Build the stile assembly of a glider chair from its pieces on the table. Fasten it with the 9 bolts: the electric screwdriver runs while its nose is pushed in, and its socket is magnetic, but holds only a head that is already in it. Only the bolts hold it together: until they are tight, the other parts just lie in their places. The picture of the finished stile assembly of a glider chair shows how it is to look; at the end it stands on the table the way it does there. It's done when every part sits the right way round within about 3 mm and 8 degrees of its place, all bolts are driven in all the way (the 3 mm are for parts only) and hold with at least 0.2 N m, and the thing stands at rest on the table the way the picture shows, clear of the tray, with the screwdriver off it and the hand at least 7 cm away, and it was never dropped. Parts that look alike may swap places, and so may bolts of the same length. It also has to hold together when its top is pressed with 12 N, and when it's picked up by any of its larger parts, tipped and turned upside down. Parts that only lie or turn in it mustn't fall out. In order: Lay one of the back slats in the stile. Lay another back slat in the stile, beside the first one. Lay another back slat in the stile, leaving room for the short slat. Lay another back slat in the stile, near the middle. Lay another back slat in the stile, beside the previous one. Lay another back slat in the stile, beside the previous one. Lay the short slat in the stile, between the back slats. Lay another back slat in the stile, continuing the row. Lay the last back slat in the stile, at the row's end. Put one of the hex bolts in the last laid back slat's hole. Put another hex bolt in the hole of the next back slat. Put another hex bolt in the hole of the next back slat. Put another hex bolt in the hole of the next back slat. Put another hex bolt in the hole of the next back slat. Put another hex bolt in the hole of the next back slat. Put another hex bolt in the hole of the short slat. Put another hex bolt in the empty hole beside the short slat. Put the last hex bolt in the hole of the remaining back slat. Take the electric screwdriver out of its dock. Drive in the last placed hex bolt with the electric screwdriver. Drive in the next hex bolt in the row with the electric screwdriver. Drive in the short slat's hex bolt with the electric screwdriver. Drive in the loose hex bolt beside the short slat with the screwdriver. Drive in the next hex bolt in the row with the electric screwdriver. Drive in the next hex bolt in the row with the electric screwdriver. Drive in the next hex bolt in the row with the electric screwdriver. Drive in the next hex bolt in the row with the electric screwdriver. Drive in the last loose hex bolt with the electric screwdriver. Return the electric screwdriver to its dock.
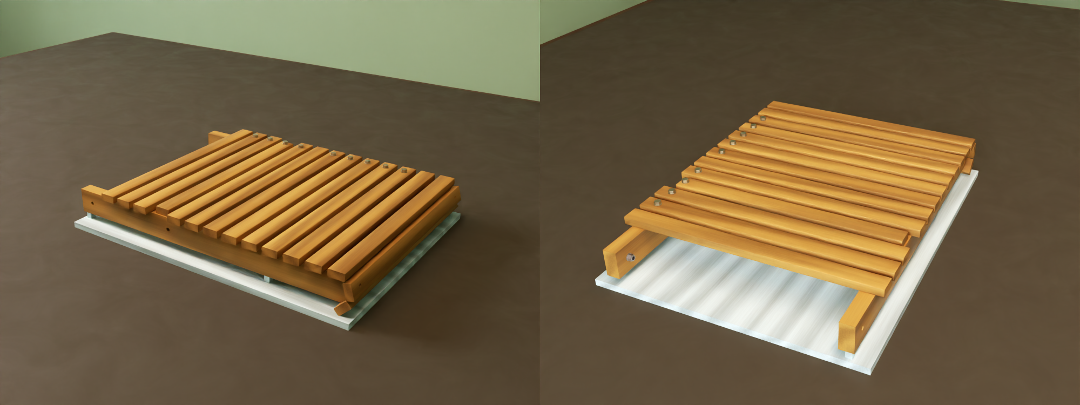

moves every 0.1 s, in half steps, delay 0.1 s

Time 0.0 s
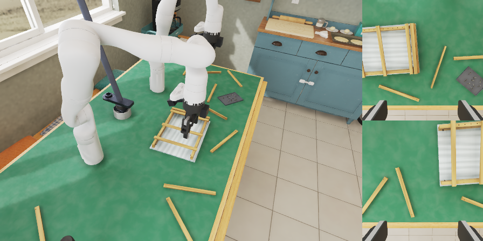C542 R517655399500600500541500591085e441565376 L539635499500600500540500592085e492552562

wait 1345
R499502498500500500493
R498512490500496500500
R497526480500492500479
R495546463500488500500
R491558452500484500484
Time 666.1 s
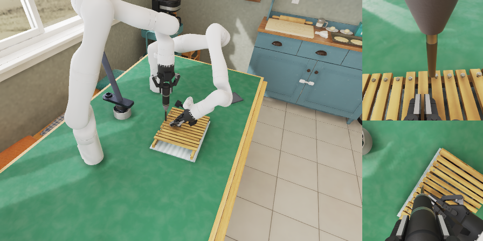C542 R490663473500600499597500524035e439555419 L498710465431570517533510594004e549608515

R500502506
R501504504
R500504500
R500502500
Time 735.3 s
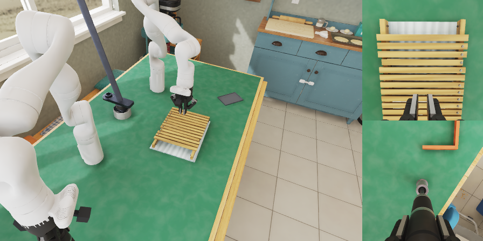C542 R432660300502600500511500401036e424559377 L511680456500600500405500533011e464567510

R500554500
R500548500
R500536500
R500526500
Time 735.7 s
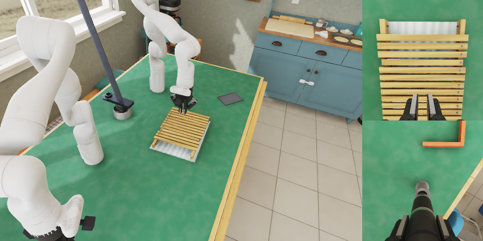C542 R431671300502600500511500401036e425560374 L511680456500600500405500533011e464567510

R501518502
R500512500
R499508498
R498504501
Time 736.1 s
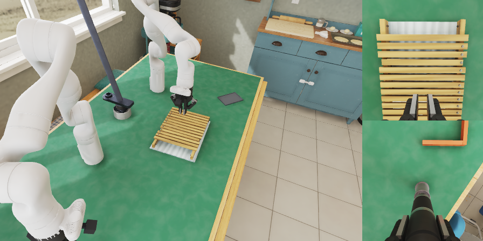C542 R432675300502600500511499401036e426561373 L511680456500600500405500533011e464567510

R498500501
hold
hold
hold
R500500500500500500526e484498497
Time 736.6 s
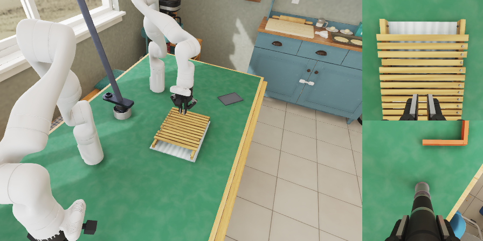C542 R431676300502600500511499401036e426561372 L511680456500600500405500533011e464567510

hold
hold
hold
hold
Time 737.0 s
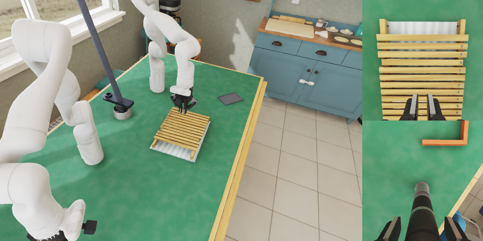C542 R431676300502600499511499401063e423561372 L511680456500600500405500533011e464567510

hold
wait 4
R500498500
R500482500
R500460500
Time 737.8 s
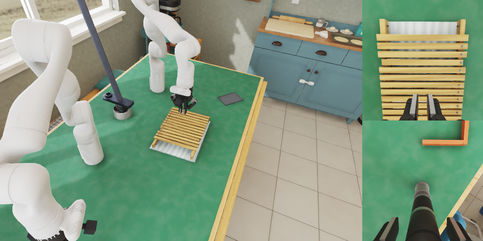C542 R431676300502600500511499401062e424561372 L511680456500600500405500533011e464567510

R499434498
R499422498
R496414508
R494420524
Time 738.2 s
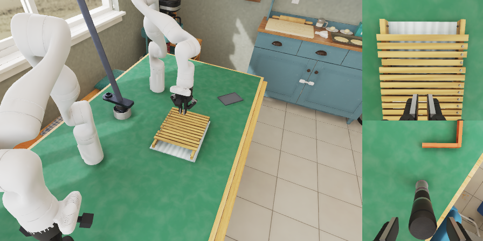C542 R431664300502600499511499401062e422559376 L511680456500600500405500533011e464567510

R488444554
R483474583
R479492595
R480494590
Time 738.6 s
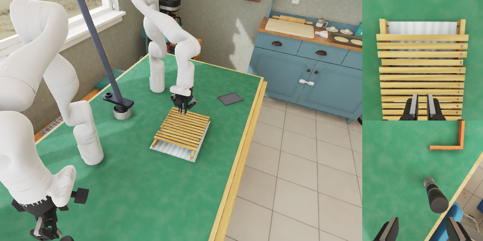C542 R429652311503600499511499401062e417554388 L511680456500600500405500533011e464567510

R484496572
R488500549
R494502525
hold
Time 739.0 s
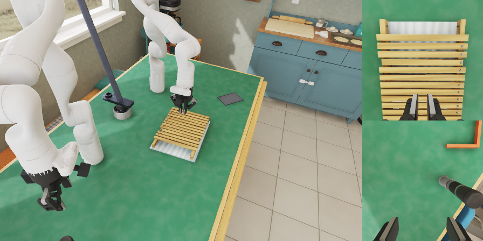C542 R425651326503600499511499401062e411550402 L511680456500600500405500533011e464567510

hold
hold
hold
R500500500
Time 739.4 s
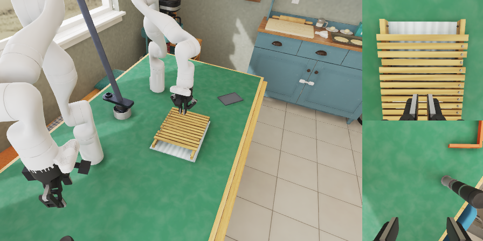C542 R425651327502600499511499401062e410550403 L511680456500600500405500533011e464567510

hold
hold
hold
hold
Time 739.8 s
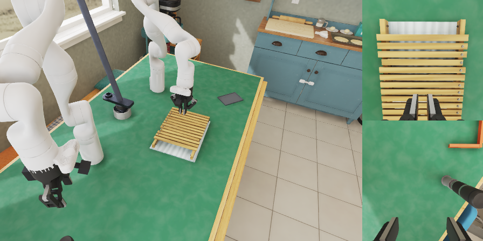C542 R425651327502600500511499401062e410550403 L511680456500600500405500533011e464567510

hold
hold
hold
hold
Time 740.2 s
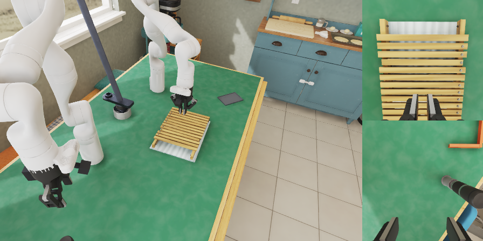C542 R425651327502600500511499401062e410550403 L511680456500600500405500533011e464567510

done
